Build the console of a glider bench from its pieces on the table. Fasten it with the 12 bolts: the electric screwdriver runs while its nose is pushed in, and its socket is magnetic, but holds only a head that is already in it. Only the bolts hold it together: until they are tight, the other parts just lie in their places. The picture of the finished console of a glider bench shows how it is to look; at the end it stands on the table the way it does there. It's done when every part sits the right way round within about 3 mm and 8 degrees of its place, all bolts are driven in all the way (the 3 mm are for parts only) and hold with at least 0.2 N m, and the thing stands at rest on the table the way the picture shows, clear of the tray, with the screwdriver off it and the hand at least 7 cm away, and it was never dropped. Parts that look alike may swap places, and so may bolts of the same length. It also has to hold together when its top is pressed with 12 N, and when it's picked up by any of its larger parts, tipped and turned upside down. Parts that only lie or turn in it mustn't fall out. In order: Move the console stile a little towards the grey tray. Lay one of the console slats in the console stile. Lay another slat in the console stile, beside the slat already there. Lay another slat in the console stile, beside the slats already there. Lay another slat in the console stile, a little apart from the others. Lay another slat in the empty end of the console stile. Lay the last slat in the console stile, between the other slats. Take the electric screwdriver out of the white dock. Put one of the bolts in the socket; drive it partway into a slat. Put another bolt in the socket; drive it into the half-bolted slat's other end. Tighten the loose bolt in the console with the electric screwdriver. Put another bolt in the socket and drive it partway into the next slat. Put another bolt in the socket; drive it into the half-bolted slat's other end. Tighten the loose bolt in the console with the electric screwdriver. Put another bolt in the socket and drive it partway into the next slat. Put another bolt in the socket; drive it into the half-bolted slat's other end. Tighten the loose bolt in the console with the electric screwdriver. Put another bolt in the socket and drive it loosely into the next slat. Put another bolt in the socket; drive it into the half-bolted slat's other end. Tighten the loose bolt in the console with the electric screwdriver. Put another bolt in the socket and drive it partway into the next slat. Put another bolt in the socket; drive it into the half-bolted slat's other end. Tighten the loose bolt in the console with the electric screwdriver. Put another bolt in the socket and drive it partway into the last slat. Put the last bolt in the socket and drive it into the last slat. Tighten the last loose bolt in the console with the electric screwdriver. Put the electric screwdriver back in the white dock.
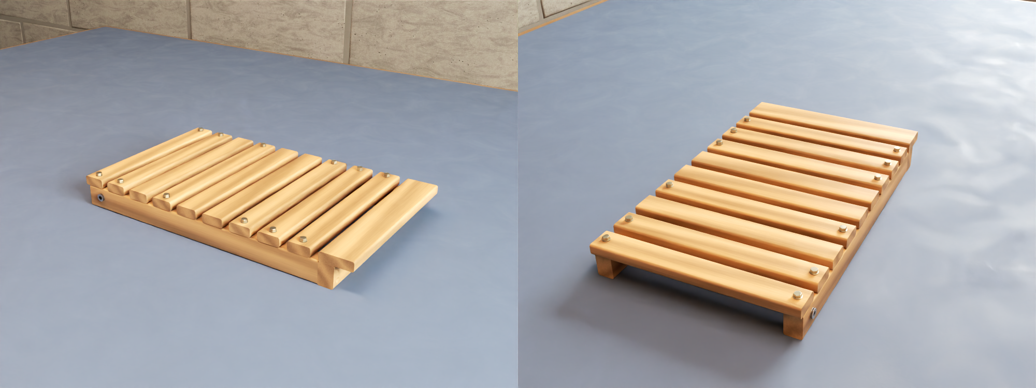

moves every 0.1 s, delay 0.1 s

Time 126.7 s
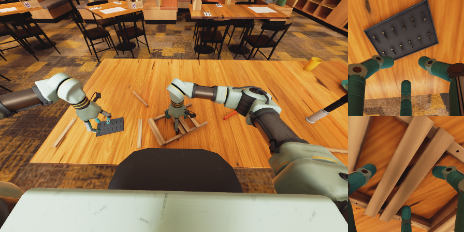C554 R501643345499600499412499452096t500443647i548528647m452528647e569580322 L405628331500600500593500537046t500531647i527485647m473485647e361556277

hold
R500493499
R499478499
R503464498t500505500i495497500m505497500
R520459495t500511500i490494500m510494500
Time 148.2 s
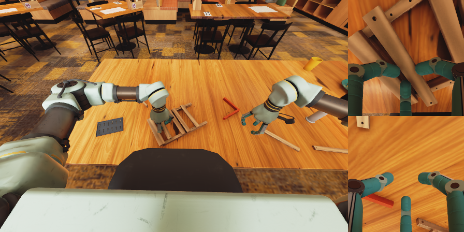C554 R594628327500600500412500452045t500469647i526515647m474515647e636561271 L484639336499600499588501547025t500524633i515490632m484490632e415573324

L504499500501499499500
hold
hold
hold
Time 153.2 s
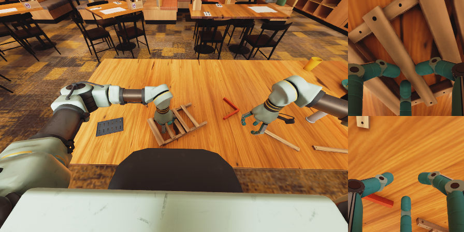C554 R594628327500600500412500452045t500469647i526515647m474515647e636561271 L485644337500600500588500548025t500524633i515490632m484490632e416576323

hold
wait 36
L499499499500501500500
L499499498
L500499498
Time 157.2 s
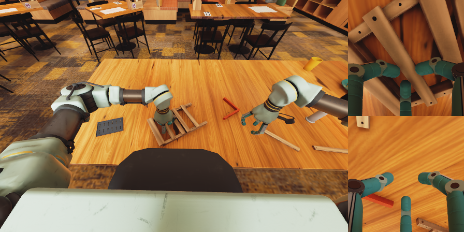C554 R594628327500600500412500452045t500469647i526515647m474515647e636561271 L485644336500600500588500548025t500524633i515490632m484490632e416576323

hold
hold
hold
hold
hold
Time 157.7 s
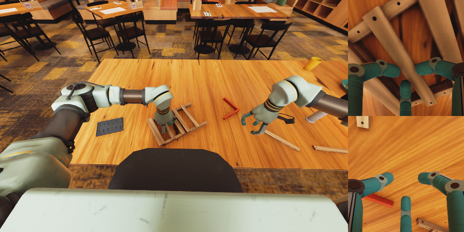C554 R594628327500600500412500452045t500469647i526515647m474515647e636561271 L485644336500600500588500547025t500524633i515490632m484490632e416576323

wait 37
Li500503499
Lt500498499i500501500m500501500
Lt500501500i501500500m499500500
Lt500502500i502499500m498499500
Lt500504500i503498500m497498500
Lt500505500i504498500m496498500
Lt500501500i506497500m495497500
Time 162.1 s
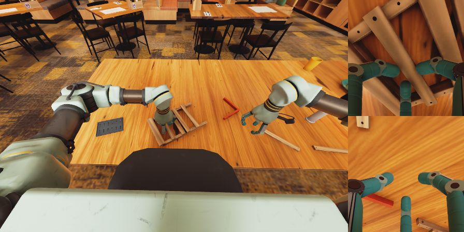C554 R594628327500600500412500452045t500469647i526515647m474515647e636561271 L485644336500600500588500547031t500528633i518489632m482489632e416576323

Lt500499500m496498501
Lt500498500
hold
L499498499t500501500i502499500m497499500
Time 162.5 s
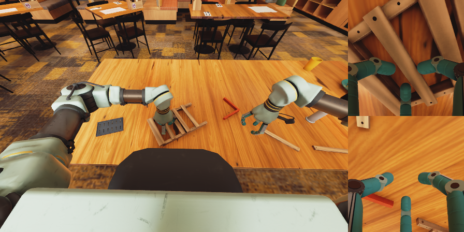C554 R594628327500600500412500452045t500469647i526515647m474515647e636561271 L485644336500600500588500547037t500527633i523486632m478487633e416576323

L499488498t500504500i504498500m495498500
L500476498
L500468498
L500468499
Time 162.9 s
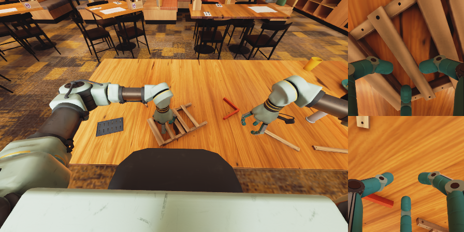C554 R594628327500600500412500452045t500469647i526515647m474515647e636561271 L485638336500600500588500547045t500531633i526485632m474485633e416572324

L499477499
L499487500
hold
hold
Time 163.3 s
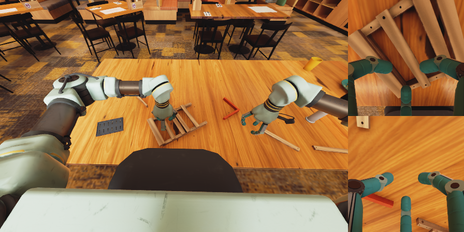C554 R594628327500600500412500452045t500469647i526515647m474515647e636561271 L485633336500600500588500547046t500531633i526484632m473485633e416569325

hold
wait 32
L498499499
L488499499500502500500
L474499499500503500500
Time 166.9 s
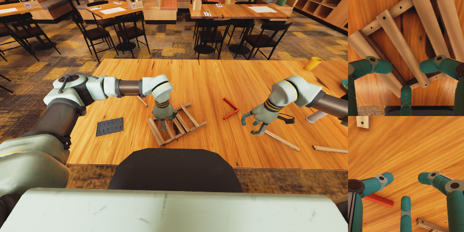C554 R594628327500600500412499452045t500469647i526515647m474515647e636561271 L483633336500600500588500547046t500531633i526484632m473485633e415568325

L457500501500505500500
L443501501500507500500
L436502501500508500500
L432502499500509500500
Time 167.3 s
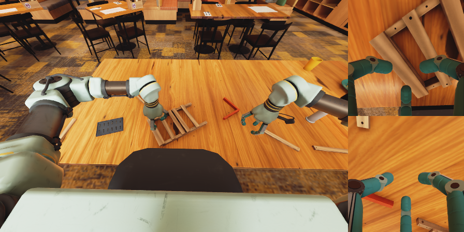C554 R594628327500600500412500452045t500469647i526515647m474515647e636561271 L465633337500600500592500540046t500531633i526484632m473485633e401566319

L431500498500509500500
L430499498500509500500
L431497499500509500500
L432498500500508500500
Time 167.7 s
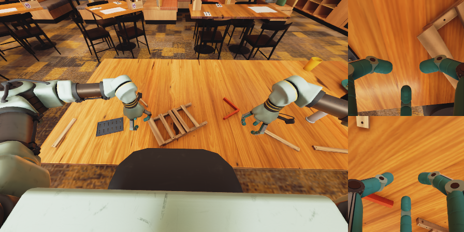C554 R595628327500600500412500452045t500469647i526515647m474515647e636561271 L442633337500600500596500530046t500531633i526484632m473485633e383563307

L431497500500508500500
L431497500500508500500
L430498499500509500500
L430499499500509500500
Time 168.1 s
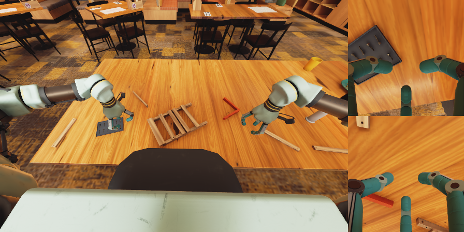C554 R595628328500600500412500452045t500469647i526515647m474515647e636561271 L420633337500600500598500520046t500531633i526484632m473485633e370559293

L431500501500509500500
L433500502500508500500
L434500501500508500500
L433499500500509501500
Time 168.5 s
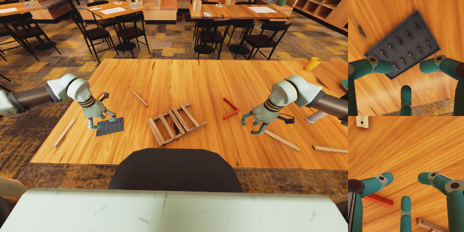C554 R595628328500600500412500452045t500469647i526515647m474515647e636561271 L400633338501600500599499512046t500531633i526484632m473485633e362557280

L433499500500509501500
L433499501500509500500
L433499500500509500500
L433499498501509500500
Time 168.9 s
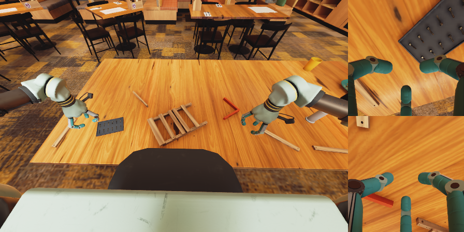C554 R595628328500600500412500452045t500469647i526515647m474515647e636561271 L375634338501600499600499500046t500531633i526484632m473485633e359556273

L434500498501509501500
L435501498500508501500
L440501499500508501500
L447499500500507500500
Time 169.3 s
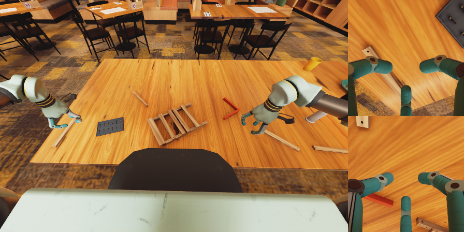C554 R595628328500600500412500452045t500469647i526515647m474515647e637561271 L356634338500600499600499492046t500531633i526484632m473485633e358557270

L462499500
L476498499501503501500
L489499499
L496498499500501501500
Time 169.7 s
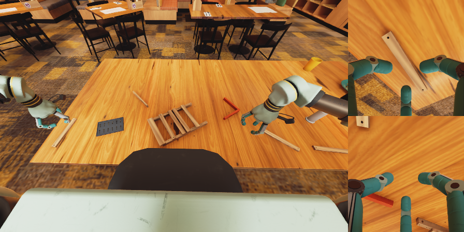C554 R595628328500600500412500452045t500469647i526515647m474515647e637561271 L345634338500600500599500487046t500531633i526484632m473485633e358557271

hold
hold
hold
hold
hold
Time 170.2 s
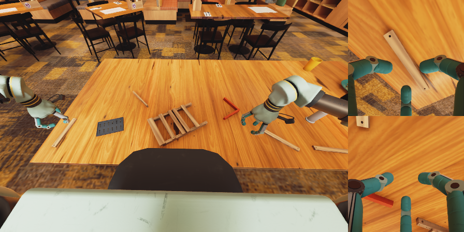C554 R595628328500600500412500452045t500469647i526515647m474515647e637561271 L345634338500600499599500487046t500531633i526484632m473485633e358557271

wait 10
L498504495
L494514488
L490523482501500500500
L489528479
L491527482
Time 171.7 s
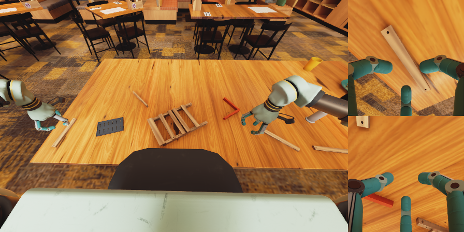C554 R595628328500600500412500452045t500469647i526515647m474515647e636561271 L342641334500600500599500487046t500531633i526484632m473485633e357559268

L495522488
L498517495
L500515499
L501512500
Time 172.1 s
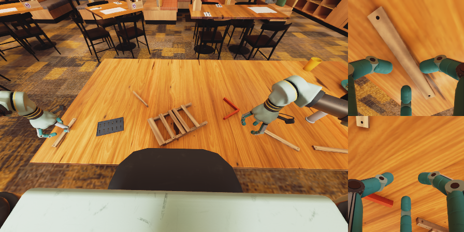C554 R595628328500600500412500452045t500469647i526515647m474515647e637561271 L341648331500600500599500487046t500531633i526484632m473485633e357561268

hold
L500502499
hold
hold
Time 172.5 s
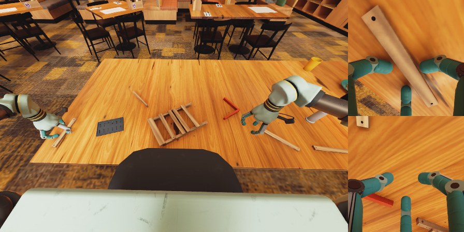C554 R595628328500600500412500452045t500469647i526515647m474515647e637561271 L341650331500600500599500487046t500531633i526484632m473485633e358562269

hold
Lt500494500i494504500m507504500
Lt500489500i490506500m511506500
Lt500493500
Lt500496500i496502500m505503500
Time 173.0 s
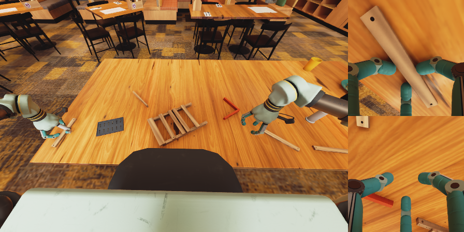C554 R595628328500600500412500452045t500469647i526515647m474515647e636561271 L341650331500600500599500487028t500524633i518488633m482489633e358562269

Lt500501499i500501499m501501499
Lt500498498i498503498m503503497
hold
Lt500496498i495503497m504503497
Li496503498m504503498
hold
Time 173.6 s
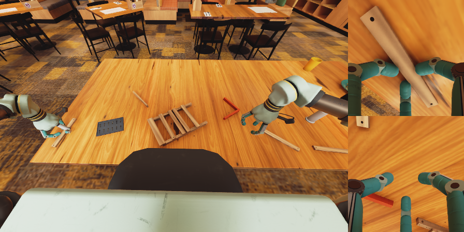C554 R595628328500600500412500452045t500469647i526515647m474515647e637561271 L341650331500600500599500487025t500524632i516489631m485489631e358562269

L501496499m502503499
L501491500m501504499
L501483500i499503499
L501475500t500496498
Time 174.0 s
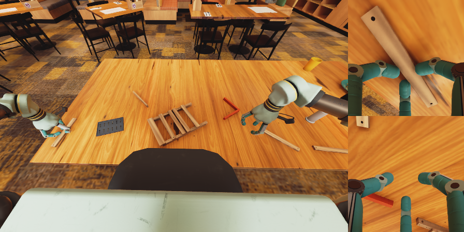C554 R595628328500600500412500452045t500469647i526515647m474515647e637561271 L341647331500600500599500487024t500524633i515490631m485490632e357561268

L501469499
L501466499
L502471499i500503499
L502481499
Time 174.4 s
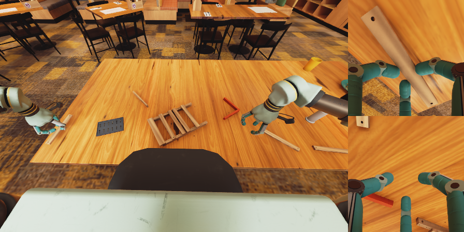C554 R595628328500600500412500452045t500469647i526515647m474515647e637561271 L341638332500600500599500487024t500524633i515490631m485490632e356558265

L501491499
Lm500504499
hold
Li500504500
hold
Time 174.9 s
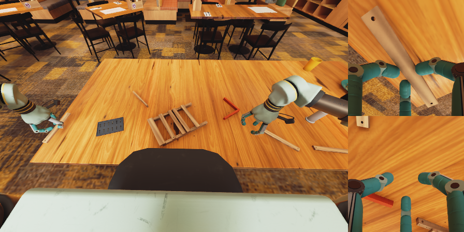C554 R595628328500600500412500452045t500469647i526515647m474515647e637561271 L341636332500600500599500487024t500524633i515490631m485490632e356557265

hold
Li501503499
hold
Li498502498m502503498
